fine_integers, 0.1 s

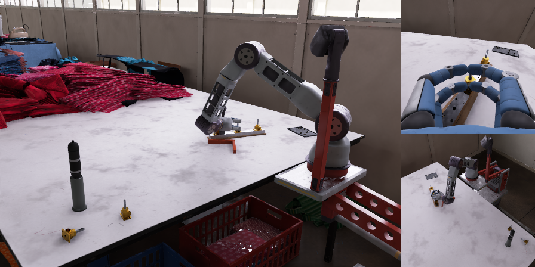R 856 -30 72, 15 -97 -21, -98 -17 8, 0, tips 18 -8 130, 18 7 130, -18 10 131, -18 -10 131. Base. Camera -363 1299 635, 70 -63 -33, -66 -75 2
85590,-2981,7243,15269,-11988,11499,0,1811,-775,13010,1842,664,12952,-1842,984,13138,-1842,-968,13136,0,0,0

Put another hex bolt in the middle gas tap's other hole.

85449,-2986,6844,15268,-11983,11498,30,1810,-720,12923,1842,607,12895,-1842,575,12939,-1842,-548,12910,0,14,0
